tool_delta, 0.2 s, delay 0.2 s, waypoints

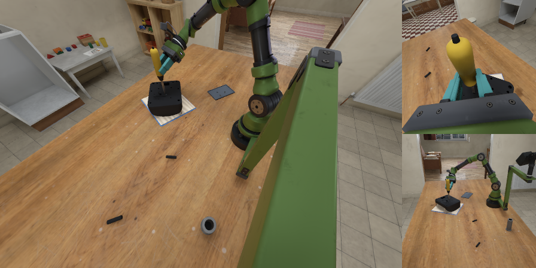R -186 319 592, -64 53 -55, -65 0 76, 33. Camera 537, 0 81 59, 100 0 0

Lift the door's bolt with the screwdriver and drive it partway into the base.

R493500501500501500467
